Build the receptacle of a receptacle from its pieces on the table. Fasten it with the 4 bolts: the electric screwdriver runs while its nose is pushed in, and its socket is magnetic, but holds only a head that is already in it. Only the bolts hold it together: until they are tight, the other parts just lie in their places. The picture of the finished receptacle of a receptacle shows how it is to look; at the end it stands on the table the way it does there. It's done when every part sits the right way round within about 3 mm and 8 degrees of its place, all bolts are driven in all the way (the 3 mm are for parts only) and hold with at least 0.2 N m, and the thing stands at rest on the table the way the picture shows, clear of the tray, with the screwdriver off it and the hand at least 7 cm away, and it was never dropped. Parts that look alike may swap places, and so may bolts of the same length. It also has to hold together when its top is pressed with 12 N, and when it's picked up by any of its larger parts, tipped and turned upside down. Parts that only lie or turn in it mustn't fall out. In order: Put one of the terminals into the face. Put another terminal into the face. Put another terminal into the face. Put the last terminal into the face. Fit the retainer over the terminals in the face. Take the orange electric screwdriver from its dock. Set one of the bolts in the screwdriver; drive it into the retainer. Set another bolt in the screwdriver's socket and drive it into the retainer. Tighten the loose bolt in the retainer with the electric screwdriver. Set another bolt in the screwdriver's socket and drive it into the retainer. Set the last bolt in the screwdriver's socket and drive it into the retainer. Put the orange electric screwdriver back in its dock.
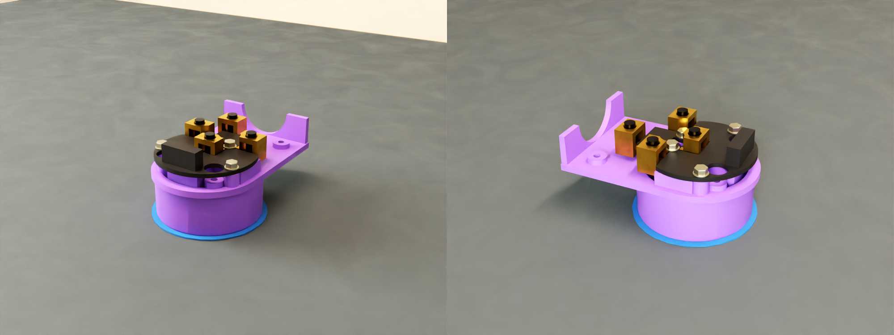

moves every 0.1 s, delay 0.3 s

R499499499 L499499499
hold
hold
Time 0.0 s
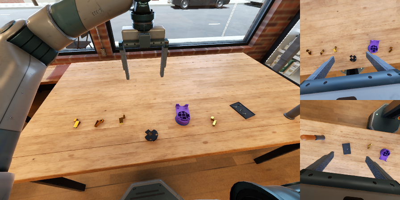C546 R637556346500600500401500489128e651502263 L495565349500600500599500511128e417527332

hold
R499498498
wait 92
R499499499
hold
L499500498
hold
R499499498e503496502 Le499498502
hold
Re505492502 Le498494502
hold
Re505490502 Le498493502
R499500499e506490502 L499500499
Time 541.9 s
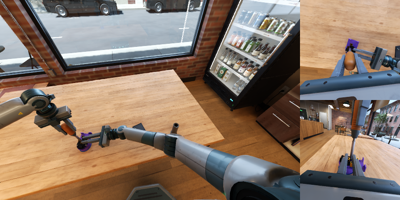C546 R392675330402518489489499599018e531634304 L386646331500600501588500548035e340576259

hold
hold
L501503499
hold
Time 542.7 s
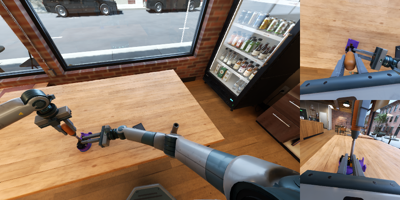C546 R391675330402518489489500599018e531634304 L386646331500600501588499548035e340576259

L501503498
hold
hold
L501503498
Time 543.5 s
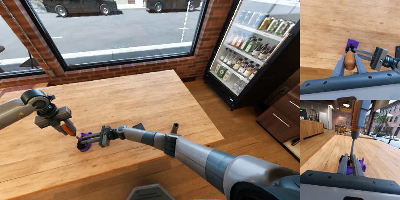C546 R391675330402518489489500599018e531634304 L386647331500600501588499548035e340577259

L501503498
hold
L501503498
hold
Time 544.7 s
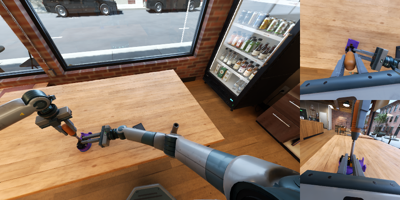C546 R391675330402518489489500599018e531634304 L386647331500600501588499548035e340577259

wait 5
Le505518499
hold
hold
hold
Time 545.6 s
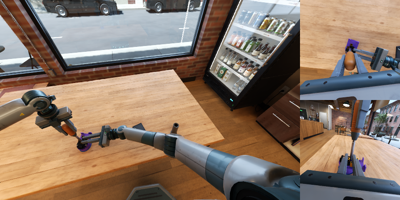C546 R391675330402518489489500599018e531634304 L386648331500600501588499548035e340577259

R501500499
R501501499
R501503499
R500504499
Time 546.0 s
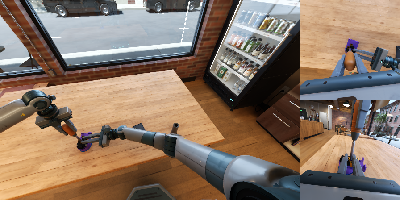C546 R391675330402518489489500599018e531634304 L386648331500600501588499548035e341581258

hold
L501501498
L501498498
R501500500 L501494498
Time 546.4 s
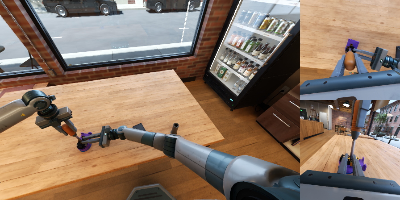C546 R391676330402518489489499599018e530634304 L386648331500600501588499548035e341581258

L501487498
L501479498
L501472498
L502471499
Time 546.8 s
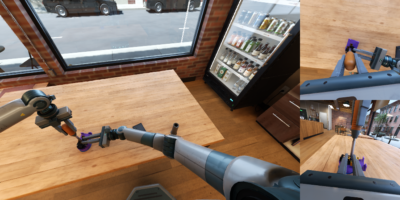C546 R391676330402518489489499599017e530634303 L386647331500600501588500548035e341581258

R507496500 L502479499
R514490500
R521483502
R525478502
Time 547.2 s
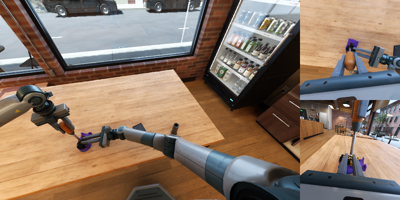C546 R391676330402518489489499599018e530634303 L387640330500600501588500548035e341578259

R522480501
R515485500
R508491499
hold
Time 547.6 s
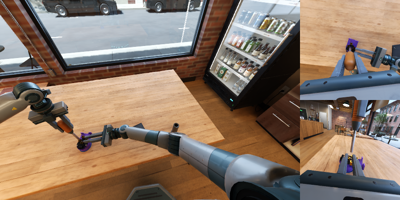C546 R397672331402518490489499599018e538634307 L387638330500600500588500548035e341577259

hold
hold
hold
hold
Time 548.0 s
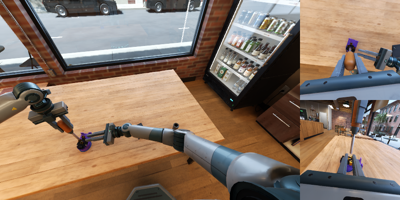C546 R400669331402518489489500599018e543633310 L387638330500600501588500548035e340577259

R501499499
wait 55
R502498506504499499500
R504497515509498497500
R508495532519495493500
R513495546528492489503
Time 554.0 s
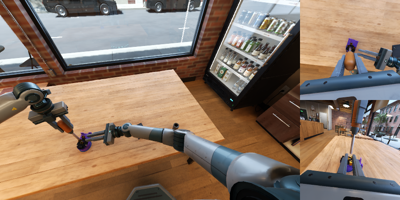C546 R400669331402518489489500599018e543633309 L387638330500600501588500548035e341577259

R519493556537488485500e498443553
R525493558542485483496
R530493556544482482500
R534495550544479481500e497436541
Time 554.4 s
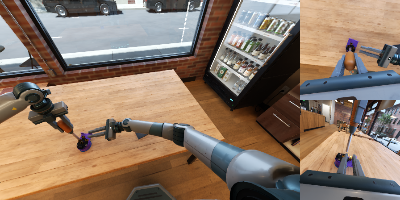C546 R402668339404526489484484597020e543626317 L387638330500600501588500548035e341577259

R537496542543475481500
R539497535541472480500
R542499529539470480500
R544500524537468480500e497454519
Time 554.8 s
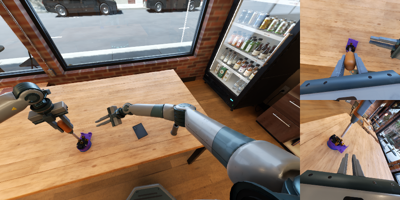C546 R410666357414549489461447575016e544606332 L387638330500600500588500548035e340577259

R547502519534465480500
R549503515532463479503
R551504509529461479500
R552504505527460478500e497467509
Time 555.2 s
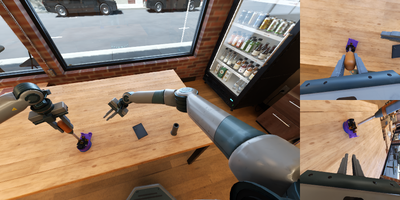C546 R423666368430571491430435529016e544590341 L387638330500600501588500548035e340577259

R555506498524458478495
R557506492521456478500
R562509484517455477500e502474506
R566510477514455477500
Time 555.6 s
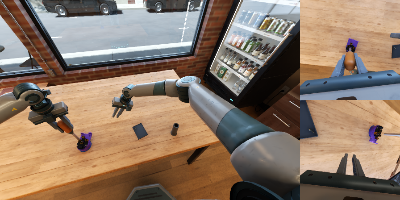C546 R439668372453588494416453475019e545578345 L387638330500600500588500548035e340577258

R565511472511458478500
R560510470507462481500e504481503
R547508474504471485500
R533506480502480489500
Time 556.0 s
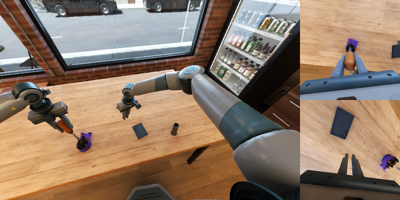C546 R458670368479598497432483428015e547567347 L387637330500600501588500548035e340577259

R519504487501489494500
R509501493500495497500
hold
hold
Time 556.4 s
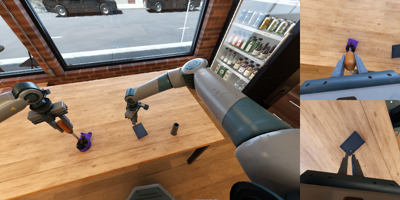C546 R475673360498600500461499408014e549562349 L387637330500600501588500548035e340577259

hold
hold
hold
hold
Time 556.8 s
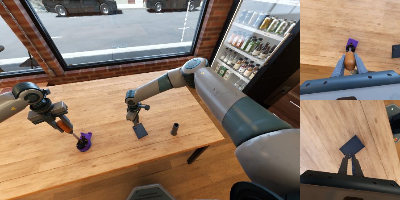C546 R477674359500600500465500406014e549562348 L387637330500600501588500548035e340577259

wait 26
R501501499
R500506499
R499513499
R499522499
R499529499
R500531499
R500527499
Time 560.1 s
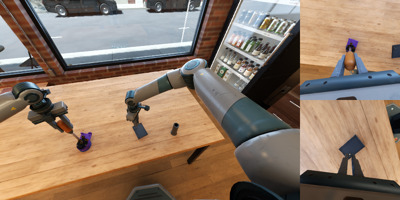C546 R476675359500600500465500406014e548563348 L387637330500600501588500548035e340577259

R500520499
R501512499
R501506499
hold
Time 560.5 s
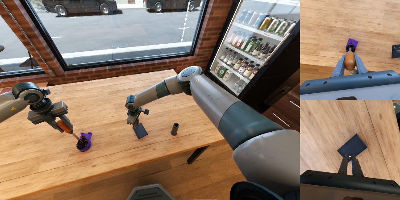C546 R476685359501600500465500406014e546571347 L387637330500600501588500548035e340577259

hold
hold
hold
hold
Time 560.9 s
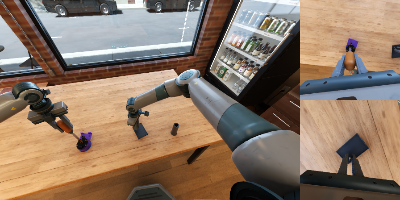C546 R476688359500600500465500406014e546573346 L387637330500600501588500548035e340577259

R501499499
hold
R502501499
R502502499
R502504499e496502498
R501504500
R501504499
R501504499
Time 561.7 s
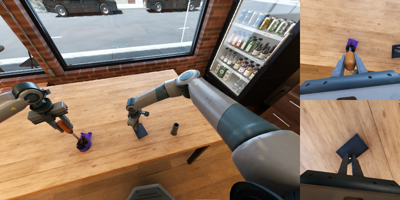C546 R476689359500600500465500406014e546574346 L387637330500600501588500548035e340577259

R501504499
R501503499
R501502499
R501502499
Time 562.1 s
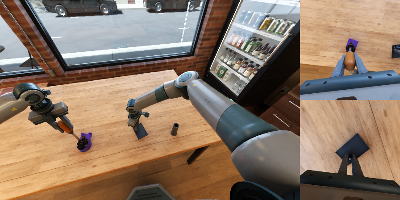C546 R476692359500600500465500406014e545575346 L387638330500600501588500548035e340577259

R501499499
hold
hold
hold
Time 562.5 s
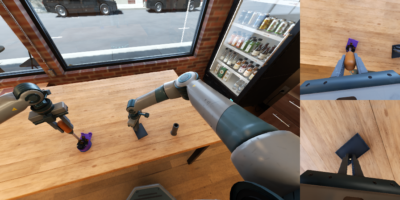C546 R476692359500600500465500406014e545576346 L387638330500600501588500548035e340577259

hold
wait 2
R501499499500500500486
hold
hold
